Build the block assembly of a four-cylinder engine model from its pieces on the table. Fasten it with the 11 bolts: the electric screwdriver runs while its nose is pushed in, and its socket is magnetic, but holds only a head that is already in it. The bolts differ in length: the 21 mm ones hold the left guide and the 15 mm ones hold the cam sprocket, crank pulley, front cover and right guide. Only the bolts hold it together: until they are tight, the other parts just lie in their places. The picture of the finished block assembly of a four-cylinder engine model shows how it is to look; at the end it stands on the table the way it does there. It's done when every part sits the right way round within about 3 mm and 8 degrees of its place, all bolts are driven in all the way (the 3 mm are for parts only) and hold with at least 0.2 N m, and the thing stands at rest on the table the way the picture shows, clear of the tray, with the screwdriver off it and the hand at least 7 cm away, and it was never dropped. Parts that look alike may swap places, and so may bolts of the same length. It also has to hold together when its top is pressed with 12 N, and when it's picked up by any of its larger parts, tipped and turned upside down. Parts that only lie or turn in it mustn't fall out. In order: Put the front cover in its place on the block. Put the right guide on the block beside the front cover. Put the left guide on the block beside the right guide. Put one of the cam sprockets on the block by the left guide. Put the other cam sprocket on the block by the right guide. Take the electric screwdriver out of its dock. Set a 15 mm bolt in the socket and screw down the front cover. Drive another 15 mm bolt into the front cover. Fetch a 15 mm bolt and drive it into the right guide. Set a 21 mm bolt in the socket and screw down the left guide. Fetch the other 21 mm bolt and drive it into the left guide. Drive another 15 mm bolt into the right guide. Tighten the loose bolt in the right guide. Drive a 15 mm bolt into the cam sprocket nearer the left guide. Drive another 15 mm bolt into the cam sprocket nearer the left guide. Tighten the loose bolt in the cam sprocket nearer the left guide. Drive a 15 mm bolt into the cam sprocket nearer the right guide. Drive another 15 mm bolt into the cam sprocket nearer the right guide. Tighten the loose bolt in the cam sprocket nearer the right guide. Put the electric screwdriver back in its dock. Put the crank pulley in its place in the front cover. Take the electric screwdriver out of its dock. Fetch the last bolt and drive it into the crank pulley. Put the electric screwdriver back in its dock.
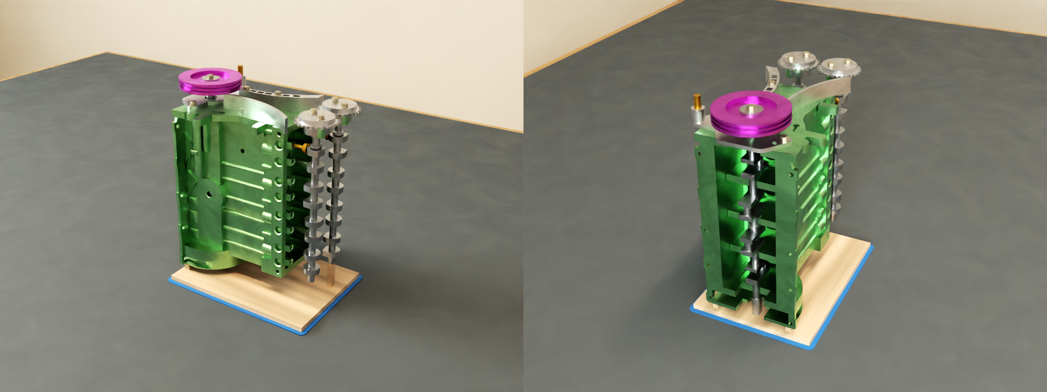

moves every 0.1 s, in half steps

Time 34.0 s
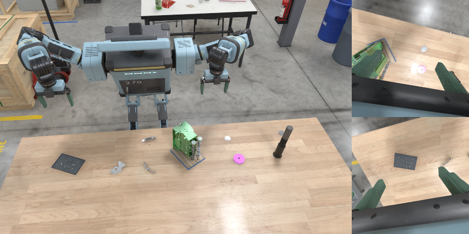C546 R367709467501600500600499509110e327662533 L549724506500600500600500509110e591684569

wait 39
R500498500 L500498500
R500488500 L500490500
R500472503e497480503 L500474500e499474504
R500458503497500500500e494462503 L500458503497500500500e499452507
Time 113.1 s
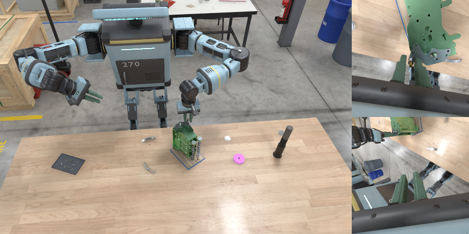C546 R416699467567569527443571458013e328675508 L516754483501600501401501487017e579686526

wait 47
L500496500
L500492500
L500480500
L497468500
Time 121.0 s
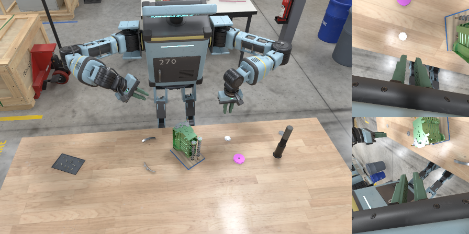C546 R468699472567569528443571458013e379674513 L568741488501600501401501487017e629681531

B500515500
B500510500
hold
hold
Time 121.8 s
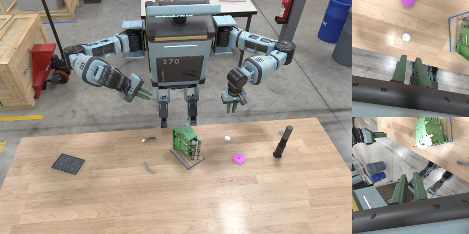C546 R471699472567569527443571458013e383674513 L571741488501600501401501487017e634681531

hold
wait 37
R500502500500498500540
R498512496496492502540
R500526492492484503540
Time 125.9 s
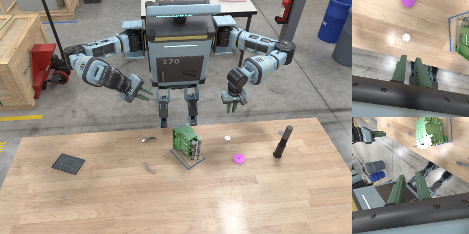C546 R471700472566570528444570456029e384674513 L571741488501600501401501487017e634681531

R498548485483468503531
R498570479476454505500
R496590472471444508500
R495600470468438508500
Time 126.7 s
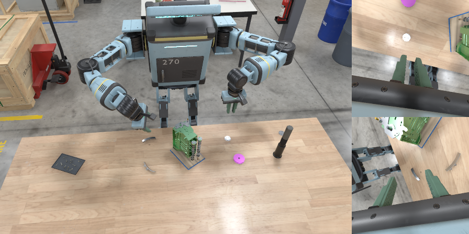C546 R469734461533588536493540409060e401685498 L571741488501600501401501487017e634681531

R493598461465434508500
R496598458465434508500
R496598458465436508500e533524487
R493594458465436508500
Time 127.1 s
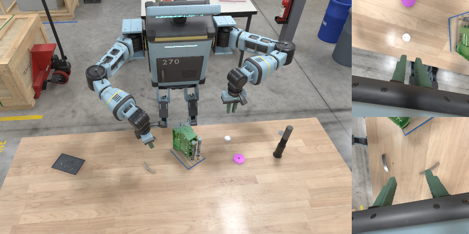C546 R468756452512597523538517409060e410691494 L571741488501600501401501487017e634681531

R494584459469440507500
R496578463472448507500
R499554472479462505500
R501532484486476503500
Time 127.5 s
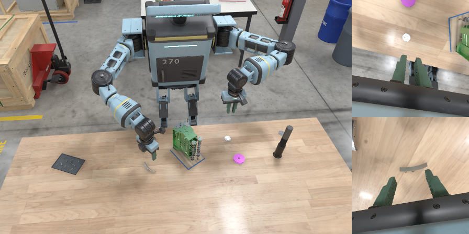C546 R467774443501600503573502432060e414697493 L571741488501600501401501487017e634681531

R501514493
R500506500497498500500
R500500500
hold
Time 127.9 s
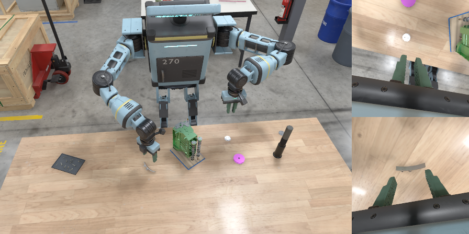C546 R467776443500600500576500436060e414698493 L571741488501600501401501487017e634681531

hold
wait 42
R500504500500500500540
R499512499499500499540
R496524499500502497540
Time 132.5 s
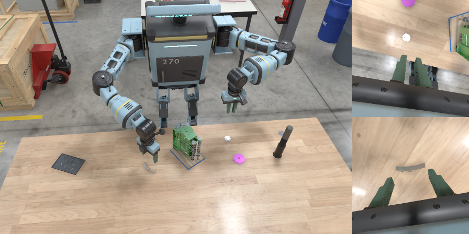C546 R467777442501600500576499435078e414698494 L571741488501600501401501487017e634681531

R493540499500506497527
R493552496497508497500
R493556496497508497500
R494552497499506499500
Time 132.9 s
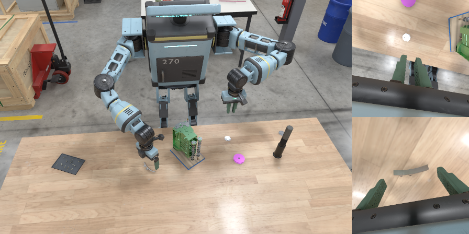C546 R466786442502600499573497432105e415704494 L571741488501600501401501487017e634681531

R499544499499504499500
R501536499
R501528499
R501520501
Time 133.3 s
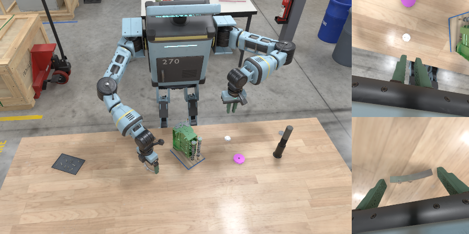C546 R465796442503600498572497430105e417708495 L571741488501600501401501487017e634681531

R500514500
R500508500
hold
hold
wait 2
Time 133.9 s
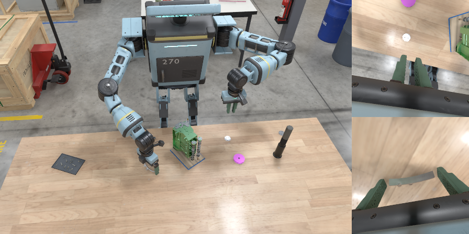C546 R465798442503600498572496430105e418710495 L571741488501600501401501487017e634681531

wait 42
R500500500500500500460
R500500500500500500460
R500500500500500500460
R500500500500500500490
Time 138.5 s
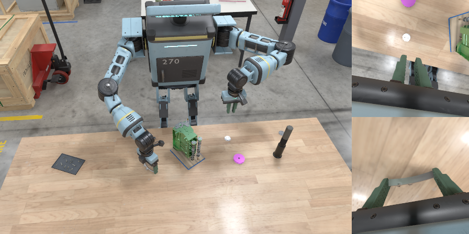C546 R465798442503600498572496430088e418710495 L571741488501600501401501487017e634681531

R500500500500500500490
R500500500500500500490
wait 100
R500494500 L492494500497498503500
R501484501 L482488499496498507500
R506468503501500496500 L466478501492496514500
R510452507504500493500 L450468501488492522500
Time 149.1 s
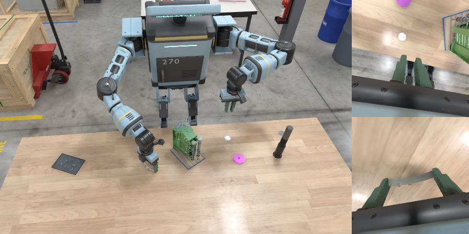C546 R466794442504600498572496430088e416708495 L567739488495600498401495486017e634681532

R518440513506500484500 L436458498486490527500
R529432522510500474500 L425450499483490530500
R539428531516502465500 L418448500483490533500
R550426541517502458500e462488514 L416444499482488535500e497490497
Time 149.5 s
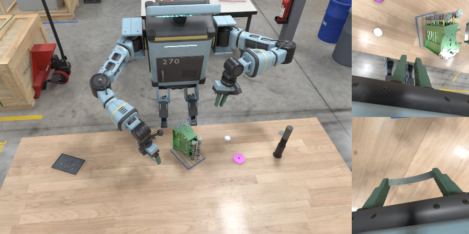C546 R471782445518598504570490430088e409703497 L554730488477596486405475481017e634680532

R555424543518502454500 L416442499480488536500
R555420540518502454500 L416440499479488535500
R555420540521502454500 L416442499482488535500
R552418538519502453500 L419444499483490533500
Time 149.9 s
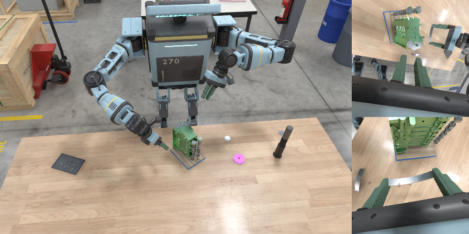C546 R482765454549586515564477426088e402703500 L535717488456584470417449478017e632678529

R554416539519502453500 L428448501483492530500e482494481
R554414542518502454500 L441454499486492527500
R554412539518500454500 L459466500489494520500
R552414538518500454500 L475482501493496513500
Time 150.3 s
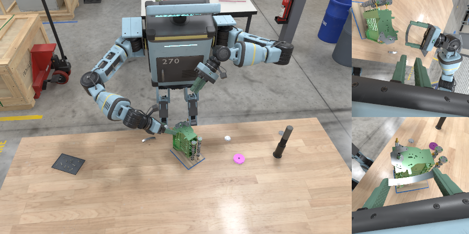C546 R495744464577558526552466421088e398707504 L520706488441568457432429480017e628678525

R551414536518502454500e493524510 L487490499
R547414538519502453500 L496496499
R544414538519502453500
R542412537518502454500
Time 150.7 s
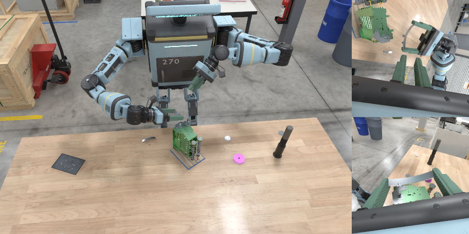C546 R505725472592524531538462416088e397714507 L518705488440566456434427481017e627678524

R540422534517502458500
R535434527516500465500
R525454517510500474500
R516470512508500483500
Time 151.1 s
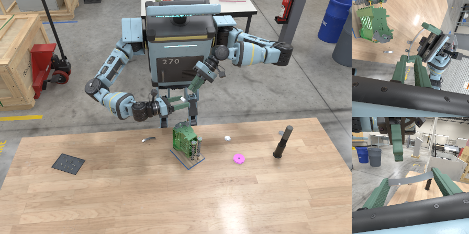C546 R512711478595499531529463412088e400721508 L519705488440566456434427481017e627678524

R507486507
R503494503500500497500
hold
hold
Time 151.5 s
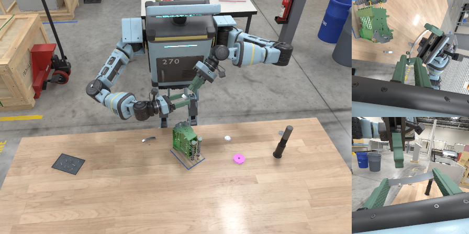C546 R513709479595493531526463411088e401722509 L519705488440566456434427481017e627678524

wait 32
L499502499
L493506496
L487512493499500499500
L480520489e481502482
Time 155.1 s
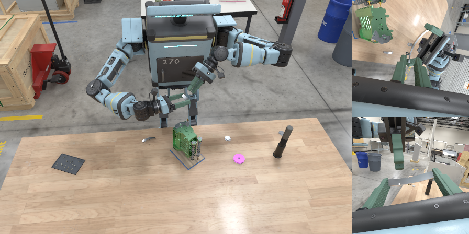C546 R513709479595493531526463411088e401722509 L517706487440566455434427481017e626679523

L475524485499500499500
L477522487
L482520487
L490514490
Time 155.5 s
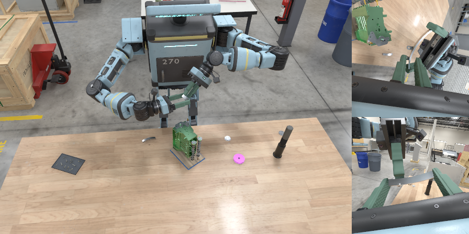C546 R513709479595493531526463411088e401722509 L512711484440566455433428482017e622681518

L494508495
hold
hold
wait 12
L500500500500500500483
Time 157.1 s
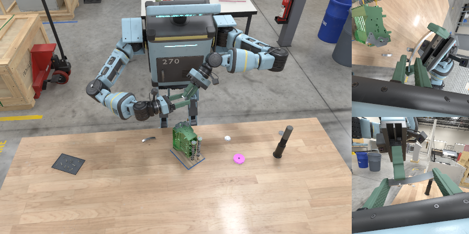C546 R513709479595493531526463411088e401722509 L512712483440566455434428482017e621681518

hold
hold
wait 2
R500500500501500501500
hold
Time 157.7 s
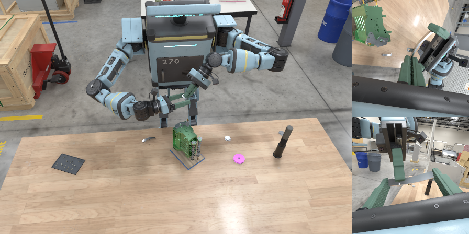C546 R513709479595493531526463411088e401722509 L512712483440566455434427481003e621681518

hold
hold
R500500500500500500514
R500500500500500500512
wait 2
